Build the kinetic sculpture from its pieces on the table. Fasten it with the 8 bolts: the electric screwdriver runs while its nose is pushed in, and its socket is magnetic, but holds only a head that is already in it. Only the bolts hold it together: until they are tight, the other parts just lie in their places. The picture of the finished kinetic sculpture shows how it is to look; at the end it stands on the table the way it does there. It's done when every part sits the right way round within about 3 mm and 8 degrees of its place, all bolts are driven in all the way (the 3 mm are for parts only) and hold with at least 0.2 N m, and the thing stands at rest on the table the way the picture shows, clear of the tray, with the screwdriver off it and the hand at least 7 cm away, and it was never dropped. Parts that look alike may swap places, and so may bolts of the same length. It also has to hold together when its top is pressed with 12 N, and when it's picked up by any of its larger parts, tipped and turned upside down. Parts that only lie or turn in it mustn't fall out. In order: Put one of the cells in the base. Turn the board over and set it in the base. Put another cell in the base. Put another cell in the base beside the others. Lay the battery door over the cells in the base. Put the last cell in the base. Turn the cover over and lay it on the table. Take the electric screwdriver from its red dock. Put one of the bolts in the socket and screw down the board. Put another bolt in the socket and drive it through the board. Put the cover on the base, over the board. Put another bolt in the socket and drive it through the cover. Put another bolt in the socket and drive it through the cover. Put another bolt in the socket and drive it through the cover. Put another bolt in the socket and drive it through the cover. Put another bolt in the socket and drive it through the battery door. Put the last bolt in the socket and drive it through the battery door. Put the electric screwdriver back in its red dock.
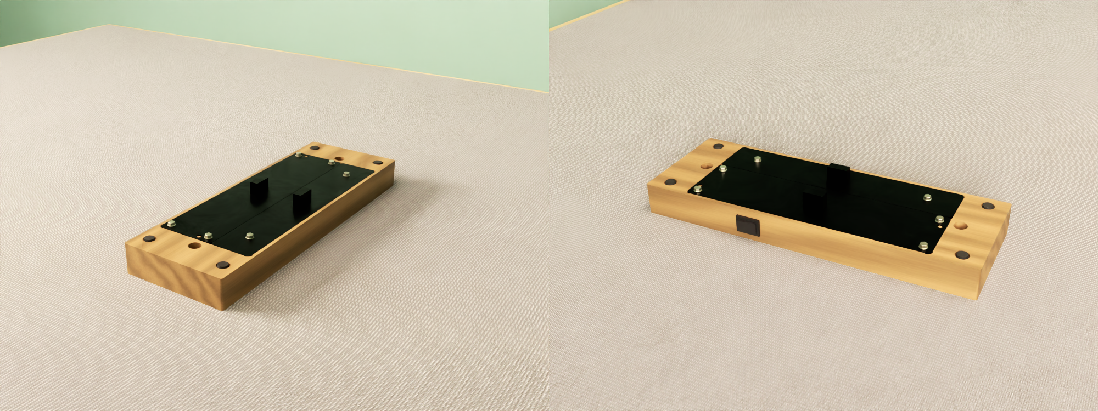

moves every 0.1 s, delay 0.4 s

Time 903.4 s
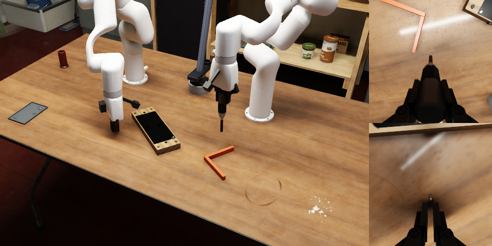C536 R428758595495600498538500407008e423631677 L535711576500600500426500568030e620635640

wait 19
R500502500
R500504500500501500500
R500506500
R500505499
R500505500
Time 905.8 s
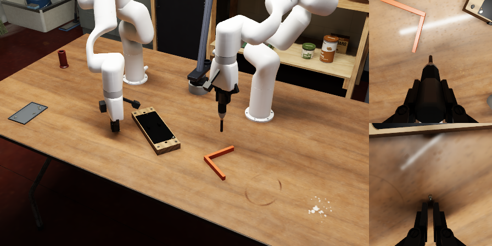C536 R428758595495600498538500408008e423631677 L535711576500600500426500568030e620635640

R500503500
R500503501
hold
R500502501
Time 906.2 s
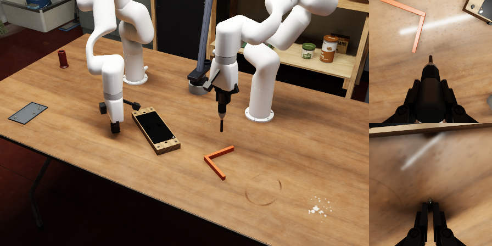C536 R428760595495600498537500407008e422632675 L535711576500600500426500568030e620635640

R499502500
R499503500500500500492
hold
hold
hold
